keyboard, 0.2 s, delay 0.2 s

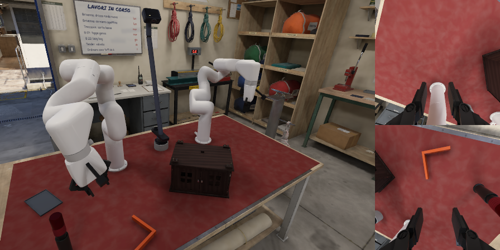R -295 511 558, 19 97 16, -63 24 -74, 54. L 408 432 1243, 0 100 0, -44 0 -90, 40. Camera 762, 2 42 91, 100 -5 0

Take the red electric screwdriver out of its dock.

R> a24 r2 s23 k5 e12 j2
